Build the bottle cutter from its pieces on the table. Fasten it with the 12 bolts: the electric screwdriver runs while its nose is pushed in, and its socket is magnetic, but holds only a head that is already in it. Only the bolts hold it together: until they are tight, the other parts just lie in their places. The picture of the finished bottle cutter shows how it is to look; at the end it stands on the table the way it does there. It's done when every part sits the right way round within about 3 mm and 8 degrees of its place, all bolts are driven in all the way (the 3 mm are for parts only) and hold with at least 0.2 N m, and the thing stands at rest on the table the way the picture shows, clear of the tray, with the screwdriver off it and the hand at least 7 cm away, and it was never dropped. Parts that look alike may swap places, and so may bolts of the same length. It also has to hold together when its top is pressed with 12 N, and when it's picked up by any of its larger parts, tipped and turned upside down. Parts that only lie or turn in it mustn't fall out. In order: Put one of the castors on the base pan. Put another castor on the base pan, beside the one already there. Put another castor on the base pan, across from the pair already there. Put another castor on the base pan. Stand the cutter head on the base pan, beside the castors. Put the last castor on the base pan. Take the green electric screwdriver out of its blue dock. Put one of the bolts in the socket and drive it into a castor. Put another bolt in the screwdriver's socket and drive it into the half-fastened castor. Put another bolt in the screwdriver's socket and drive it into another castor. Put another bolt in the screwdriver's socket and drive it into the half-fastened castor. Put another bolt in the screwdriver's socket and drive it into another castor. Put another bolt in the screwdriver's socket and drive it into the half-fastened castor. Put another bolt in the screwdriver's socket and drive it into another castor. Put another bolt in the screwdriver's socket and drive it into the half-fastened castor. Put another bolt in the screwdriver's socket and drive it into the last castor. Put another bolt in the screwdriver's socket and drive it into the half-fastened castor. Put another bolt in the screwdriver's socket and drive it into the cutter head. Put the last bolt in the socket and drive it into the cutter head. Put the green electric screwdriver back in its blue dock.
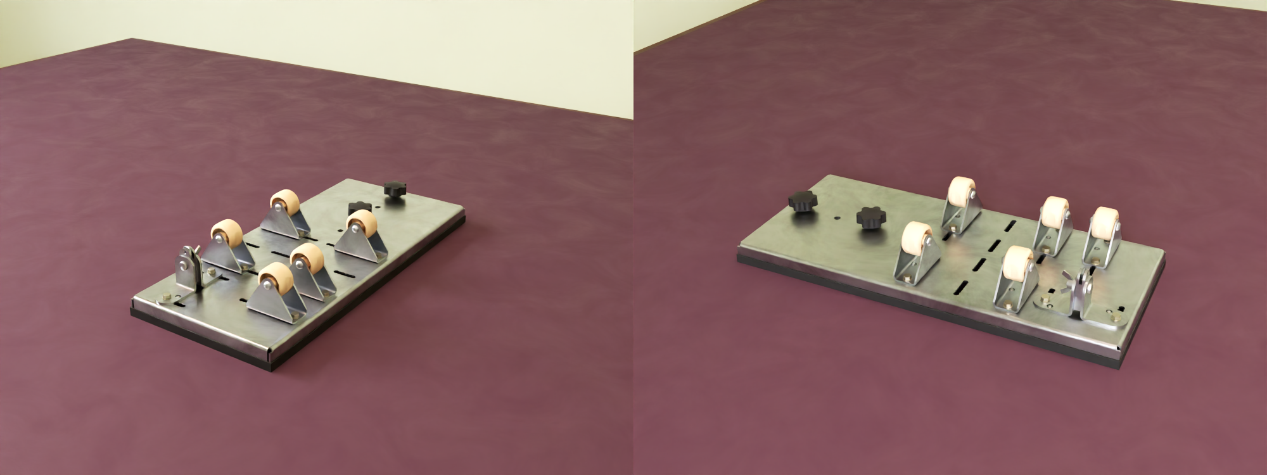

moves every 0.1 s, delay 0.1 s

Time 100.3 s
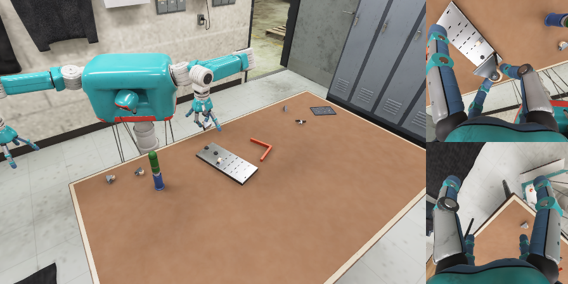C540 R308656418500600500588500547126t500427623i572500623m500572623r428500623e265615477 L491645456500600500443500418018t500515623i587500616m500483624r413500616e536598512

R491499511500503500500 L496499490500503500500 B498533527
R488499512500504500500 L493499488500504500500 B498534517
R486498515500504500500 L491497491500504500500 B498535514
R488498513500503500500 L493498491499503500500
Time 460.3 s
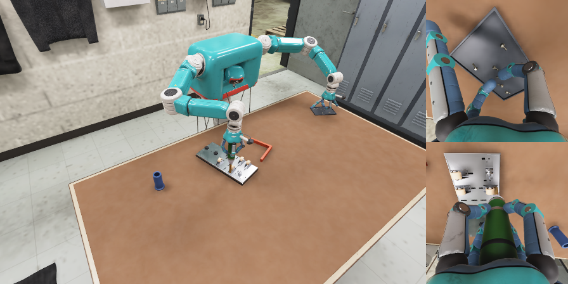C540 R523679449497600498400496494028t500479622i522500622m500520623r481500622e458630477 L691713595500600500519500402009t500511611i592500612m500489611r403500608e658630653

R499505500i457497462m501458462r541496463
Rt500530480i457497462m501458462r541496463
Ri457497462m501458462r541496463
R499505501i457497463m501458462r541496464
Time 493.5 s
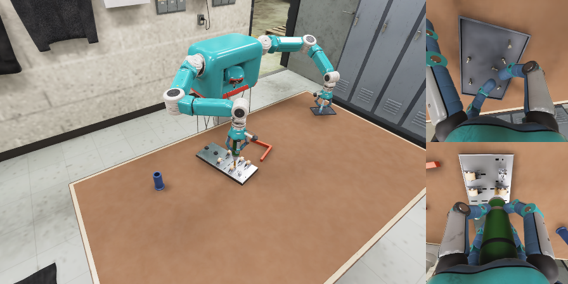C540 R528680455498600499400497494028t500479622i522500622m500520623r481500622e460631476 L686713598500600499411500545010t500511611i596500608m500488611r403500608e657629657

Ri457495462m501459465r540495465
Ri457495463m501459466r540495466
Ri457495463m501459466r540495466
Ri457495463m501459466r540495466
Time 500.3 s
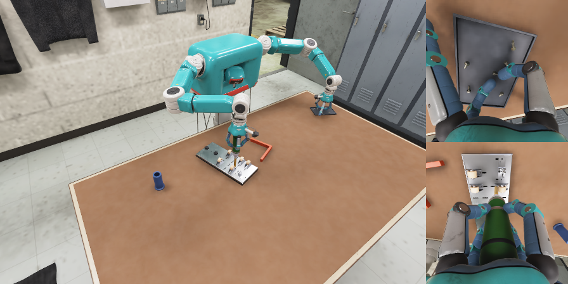C540 R528673455497600499400497494028t500479622i522500622m500520623r481500622e461628476 L687718597494600504411493546010t500511611i596500608m500488611r403500608e658633653

R499486501i457495462m501459465r540495466 L500503500
R500489501i457495462m501459465r540495466 Lt500495500m500504501
R500492501i457495462m501459465r540495466
R500495501i457495462m501459465r540495466 Lt500495500
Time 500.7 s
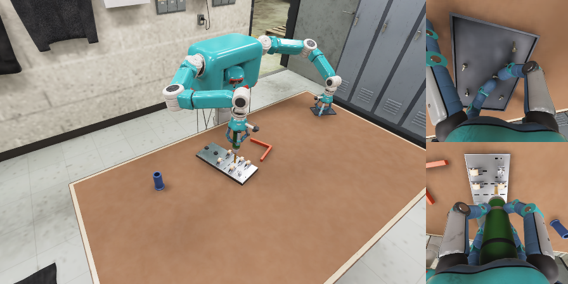C540 R528667455497600499400497494028t500479622i522500622m500520623r481500622e461625476 L687719597494600503411493546007t500511611i596500608m500490610r403500608e658634652

Ri457495462m501459465r540495466 Lt500495500m500504501
Ri457495462m501459465r540495466 Lm500504501
Ri457495462m501459465r540495466 Lt500500499m500501500
Ri457495462m501459465r540495466 Lt500498497i498500502m500504496r502500501
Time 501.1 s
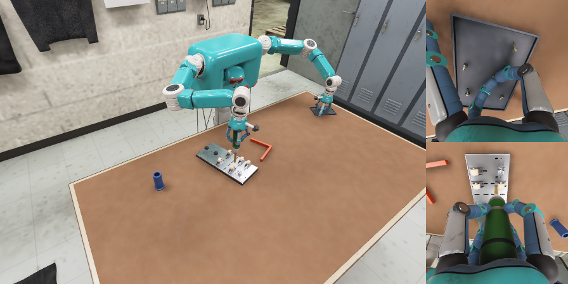C540 R528667455497600499400497494028t500479622i522500622m500520623r481500622e461625476 L687719597494600503411493546000t500505611i596500608m500494611r403500608e658633652

Ri457495462m501459465r540495466 Li495500504r503500503
Ri457495462m501459465r540495466 Lt500496498m500505497r504500503
Ri457495462m501459465r540495466 Li495500504r505500504
Ri457495462m501459465r540495466 L499500501i495500504m500506497r505500504
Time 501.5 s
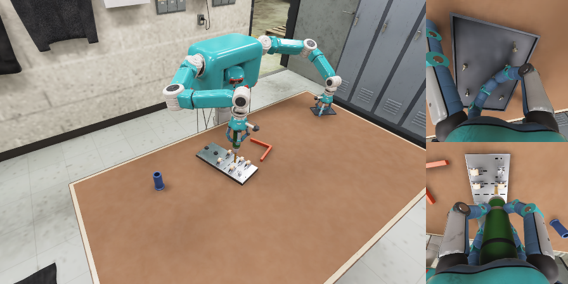C540 R528667455497600499400497494028t500479622i522500622m500520623r481500622e461625476 L687719597494600503411493546000t500505610i593500611m500494610r406500610e658634652

Ri457495462m501459465r540495466 Lt500495497i495500504m500507495r505500504
Ri457495462m501459465r540495466 Li494500504m500508495r506500504
Ri457495462m501459465r540495466 Lt500494496i494500504m500509494r506500504
Ri457495462m501459465r540495466 L499500501499500499500
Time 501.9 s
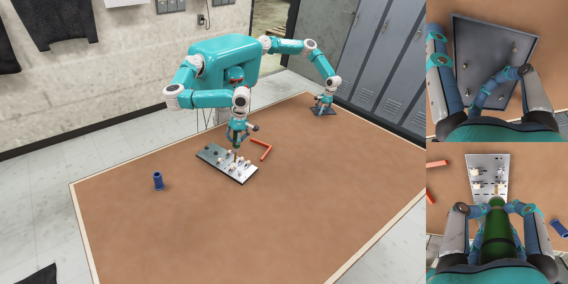C540 R528667455497600499400497494028t500479622i522500622m500520623r481500622e461625476 L687719597494600503411493546000t500505611i588500615m500494610r412500615e658634652

Ri457495462m501459465r540495466 L500499502498500496500i494500504r506500504
Ri457495462m501459465r540495466 L501498502498500495500m500510493
Ri457495462m501459465r540495466 L502498502498500496500
Ri457495462m501459465r540495466 Lt500497497i498500501m500505496r502500501
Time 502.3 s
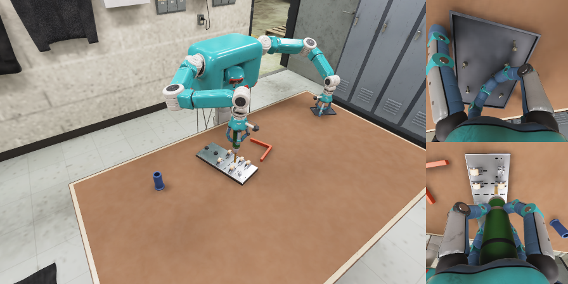C540 R528667455497600499400497494028t500479622i522500622m500520623r481500622e461625476 L687719598499600501411498546000t500505611i586500617m500494611r414500617e658632654

Ri457495462m501459465r540495466 Lt500499500i501500499m500501500r498500499
Ri457495462m501459465r540495466 Lt500501500m500498500
Ri457495462m501459465r540495466 Lt500503500m500497500
Ri457495462m501459465r540495466 Lt500505500m500495500r501500501
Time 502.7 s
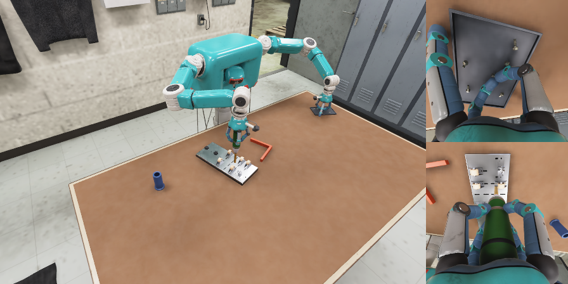C540 R528667455497600499400497494028t500479622i522500622m500520623r481500622e461625476 L688719598500600500411499546000t500505611i587500616m500493611r412500616e657632655

Ri457495462m501459465r540495466 L500499501t500504500m500497500r503500502
Ri457495462m501459465r540495466
Ri457495462m501459465r540495466
Ri457495462m501459465r540495466 Li499500501r502500501
Ri457495462m501459465r540495466 L499501501r501500500
Ri457495462m501459465r540495466 L499502501t500495500i509500493m500504501r490500492
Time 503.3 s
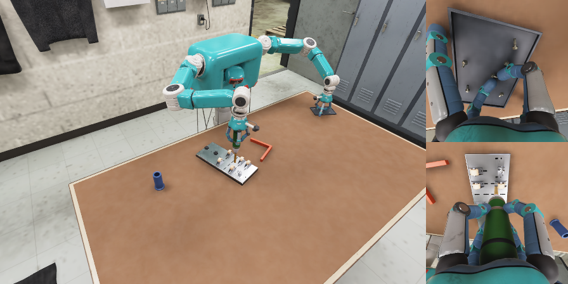C540 R528667455497600499400497494028t500479622i522500622m500520623r481500622e461625476 L688719598500600500411500546006t500510611i587500615m500490611r413500616e657632655

Ri457495462m501459465r540495466
Ri457495462m501459465r540494466 Lt500495500m500505500
Ri457495462m501459465r540494466 Lt500497500m500505500
Ri457495462m501459465r540494466 L499501501t500499499i501500499m500503498
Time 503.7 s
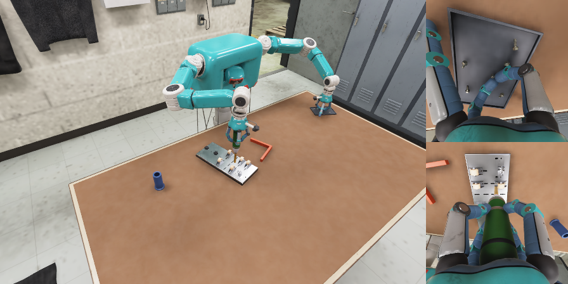C540 R528667455497600499400497494028t500479622i522500622m500520623r481500622e461625476 L688719598500600500411500546000t500505611i595500610m500493611r405500609e657632655

Ri457495462m501459465r540494466 Lt500498497i497500503m500504496r502500502
Ri457495462m501459465r540494466 Li495500504m500504496r504500503
Ri457495462m501459465r540494466 Li495500504r505500504
Ri457495462m501459465r540494466 Lt500497499i496500503m500504498
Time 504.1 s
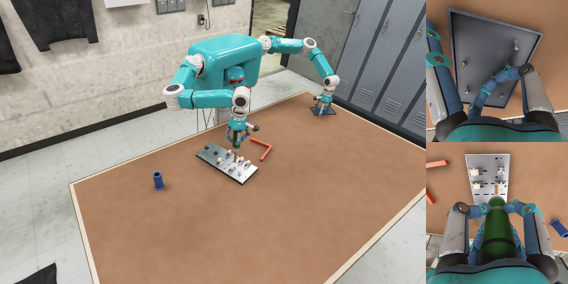C540 R528667455497600499400497494028t500479622i522500622m500520623r481500622e461625476 L688719598500600500411500546000t500505610i594500611m500494610r405500610e657633655

Ri457495462m501459465r540494466 Li495500503r505500504
Ri457495462m501459465r540494466 Lt500497498i494500504m500505497r505500504
Ri457495462m501459465r540494466 Lr505500504
Ri457495462m501459465r540494466 Li495500503
Ri457495462m501459465r540494466 Lt500496498m500506496r503500502
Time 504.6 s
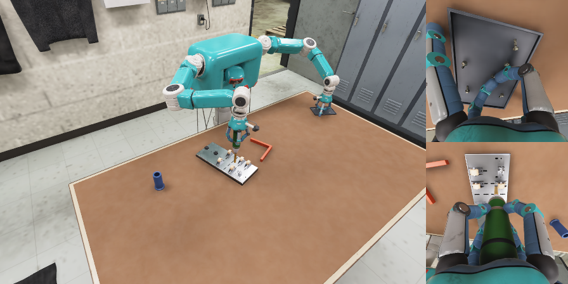C540 R528667455497600499400497494028t500479622i522500622m500520623r481500622e461625476 L688719598500600500411500546000t500505610i589500614m500494610r410500614e657633655

Ri457495462m501459465r540494466 Lt500496497i494500504m500507495
Ri457495462m501459465r540494466 Lt500495497m500508495
Ri457495462m501459465r540494466 Lt500495496m500509494r505500504
Ri457495462m501459465r540494466
Ri457495462m501459465r540494466 L500499501
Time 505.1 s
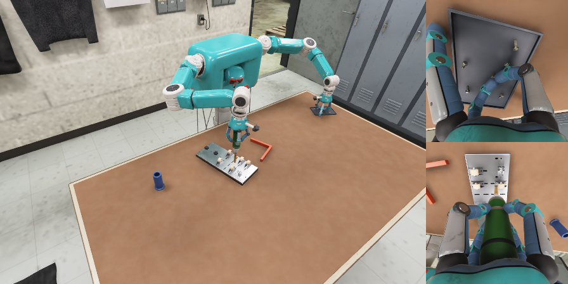C540 R528667455497600499400497494028t500479622i522500622m500520623r481500622e461625476 L688719598500600500411500546000t500505610i588500615m500494610r410500614e657633655

Ri457495462m501459465r540494466 L500496501
Ri457495462m501459465r540494466 L499492501i494500504
Ri457495462m501459465r540494466 L499487501i494500503
Ri457495462m501459465r540494466 L500484501i494500503
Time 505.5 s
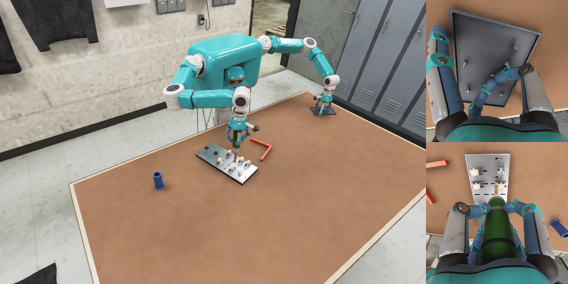C540 R528667455497600499400497494028t500479622i522500622m500520623r481500622e461625476 L688718598499600500411499546000t500505610i584500617m500494610r414500617e657632655

Ri457495462m501459465r540494466 L500485500i494500503
Ri457495462m501459465r540494466 L499489500i495500503
Ri457495462m501459465r540494466 L499493501
Ri457495462m501459465r540494466 L500495501
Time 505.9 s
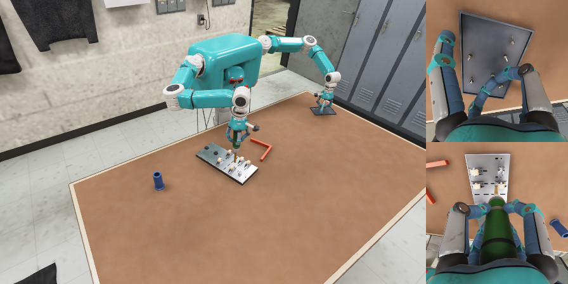C540 R528667455497600499400497494028t500479622i522500622m500520623r481500622e461625476 L688713598500600500411500546000t500505610i578500621m500494610r415500618e657629656

Ri457495462m501459465r540494466
Ri457495462m501459465r540494466
Ri457495462m501459465r540494466
Ri457495462m501459465r540494466
Ri457495462m501459465r540494466
Ri457495462m501459465r540494466
Ri457495462m501459465r540494466
Ri457495462m501459465r540494466 L499498501
Ri457495462m501459465r540494466
Ri457495462m501459465r540494466
Ri457495462m501459465r540494466
Ri457495462m501459465r540494466
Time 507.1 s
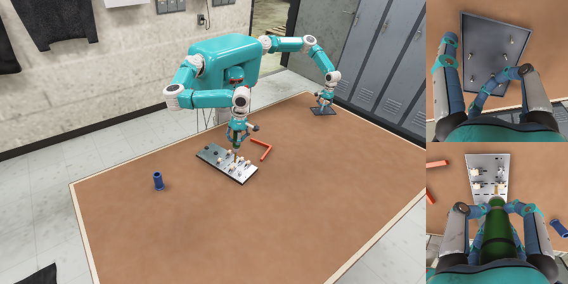C540 R528667455497600499400497494028t500479622i522500622m500520623r481500622e461625476 L688712598500600500411499546000t500505610i575500622m500494610r415500618e657629656

R499492501501502499500i457495462m501459465r540494466 L495498498499501500500
R499483501503506498500i457495462m501459465r540494466 L487497494497502502500
R503476504506511496500i457495462m501459466r540494467 L477495487495503503500
R510475510509516495500i457495462m501459466r540494467 L467493481493504504500
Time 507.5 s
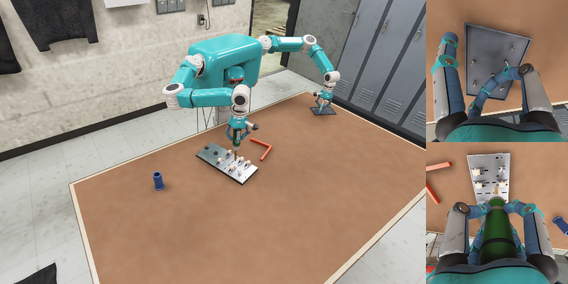C540 R528663455499600503400499500028t500479622i522500622m500520623r481500622e461624476 L684712596498600497412499547000t500505610i575500622m500494610r415500618e657629657

R519481518511519495500i457495462m501459466r540494467 L461492477491506506500
R528490527513521495500i457495461m501459465r540494466 L458492476491506506500
R534495533514522495500i457495461m501459465r540494466 L456491475490506506500
R534497534515522496500i457495462m501459465r540494466 L456491474490506506500
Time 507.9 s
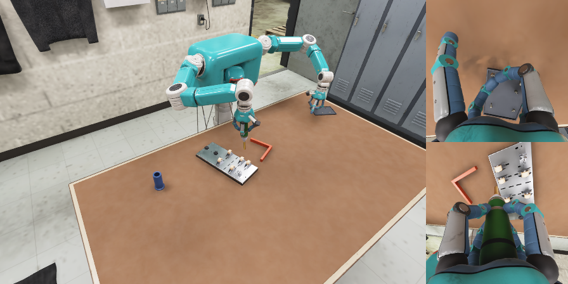C540 R538658464510598519404504529028t500479622i522500622m500520623r481500622e465624475 L667709585489598485416499555000t500505610i575500622m500494610r415500618e657628658

R534498535516522497500i457495462m501459465r540494466 L456491474490506506500e501502494
R534498535517521498500i457495462m501459465r540494466 L456491474489506505500
R534497535517521499500i457495462m501459465r540494466 L456491474489506505500
R535497535517520500500i457495462m501459465r540494466 L455492475489506505500
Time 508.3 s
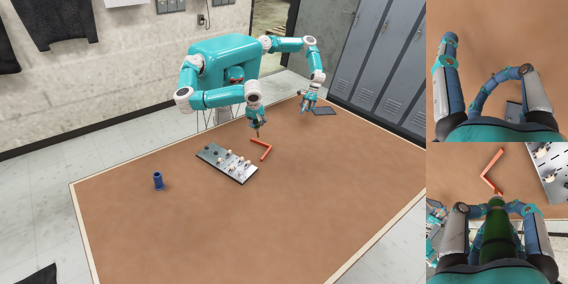C540 R554658479523590536419497558028t500479622i522500622m500520623r481500622e473628475 L648706573480594472422502562000t500505610i575500622m500494610r415500618e657629656

R535497534518519501500i457495462m501459465r540494466 L455492474489505505500
R535498534519519502500i457495462m501459465r540494466 L456492474489505505500
R534498533520518503500i457495462m501459465r540494466 L456492474489506504500
R532498532520517503500i457495462m501459465r540494466 L457492474489505504500e500512481
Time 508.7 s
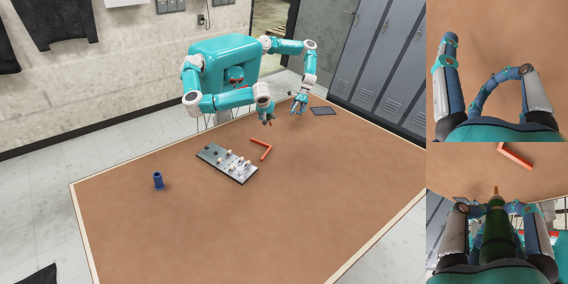C540 R570658494533579551439477576028t500479622i522500622m500520623r481500622e481634476 L628703561470586459427507568000t500505610i575500622m500494610r415500618e658635652

R528498529517514503500i457495462m501459465r540494466 L461492477490504504500
R522498523514511503500i457495462m501459465r540494466 L468492481492504503500
R515497516510508502500i457495462m501459465r540494466 L476494487494503502500
R509497510507505501500i457495462m501459465r540494466 L484496491495502501500
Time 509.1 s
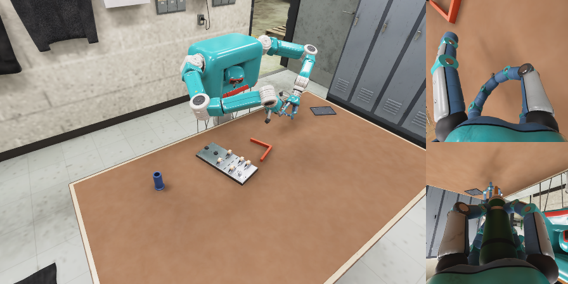C540 R582658506541567562456455578028t500479622i522500622m500520623r481500622e489639478 L613700551463579451431512571000t500505610i575500622m500494611r415500618e657640644

R505498507504503501500i457495462m501459465r540494466 L490497495497501501500
R503498505502501501500i457495462m501459465r540494466 L493498497
R502498503501500500500i457495462m501459465r540494466 L497498499499500500500
Ri457495462m501459465r540494466
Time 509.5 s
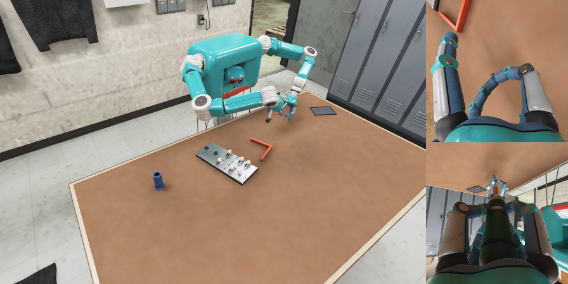C540 R584658508542564564460450577028t500479622i522500622m500520623r481500622e491640479 L609700549462577448431514571000t500505610i575500622m500494611r415500618e657642641

Ri457495462m501459465r540494466
Ri457495462m501459465r540494466 L499499501
Ri457495462m501459465r540494466
Ri457495462m501459465r540494466
Ri457495462m501459465r540494466
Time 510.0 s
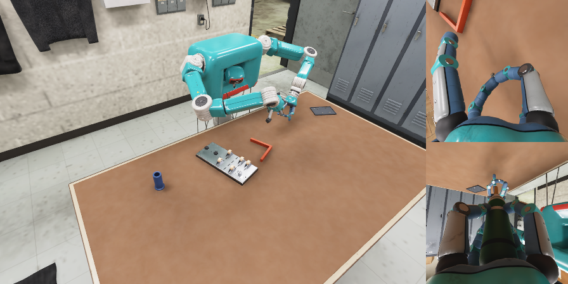C540 R584658508542564564459450577028t500479622i522500622m500520623r481500622e491641479 L609700549462576448431514571000t500505610i575500622m500494611r415500618e657643642

Ri457495462m501459465r540494466
Ri457495462m501459465r540494466
Ri457495462m501459465r540494466
Ri457495462m501459465r540494466
R499497501i457495462m501459465r540494466
Ri457495462m501459465r540494466
Ri457495462m501459465r540494466
Ri457495462m501459465r540494466
Ri457495462m501459465r540494466
Ri457495462m501459465r540494466
Ri457495462m501459465r540494466 Lt500495497m500509493
Ri457495462m501459465r540494466
Ri457495462m501459465r540494466 L499496499
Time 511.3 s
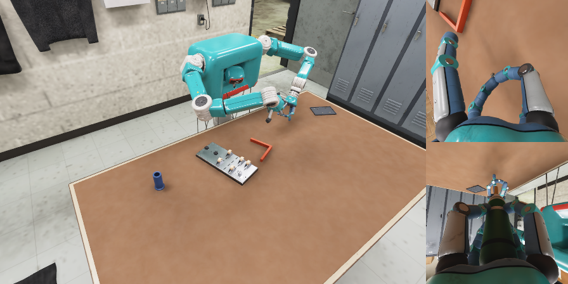C540 R584658508542564564459450577028t500479622i522500622m500520623r481500622e491641479 L609700549462576448431514571000t500505610i575500622m500494611r415500618e657643642

R499497501499498498500i457495462m501459465r540494466 L496491493
R499497501497496495500i457495462m501459465r540494466 L493485486
R499498500496494493500i457495462m501459465r540494466 L490481480
R498498500495493493500i457495462m501459465r540494466 L488479477
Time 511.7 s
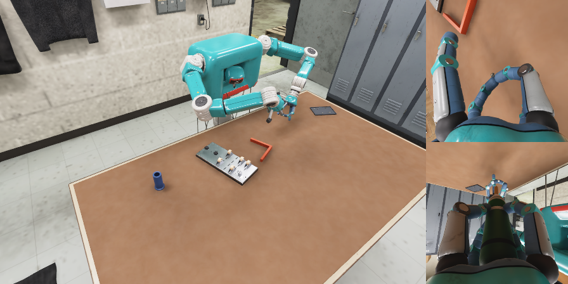C540 R584658508543564564456453576028t500479622i522500622m500520623r481500622e491641479 L607697546462576448431514571000t500505611i575500622m500494611r415500618e657642638

R498497501495493493500i457495462m501459465r540494466 L488479477
R499497501496494494500i457495462m501459465r540494466 L490481480
R499498501497496496500i457495462m501459465r540494466 L493486486
R499498501498498498500i457495462m501459465r540494466 L496490491
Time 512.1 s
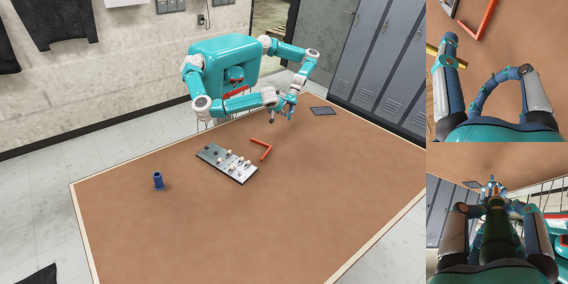C540 R584658508542564564444463574028t500479622i522500622m500520623r481500622e491642479 L603689536462577448431514571000t500505611i575500622m500494611r415500618e656641628

R499497501499499499500i457495462m501459465r540494466 L497494495
Ri457495462m501459465r540494466 L498496498
R499497500500500499500i457495462m501459465r540494466
Ri457495462m501459465r540494466
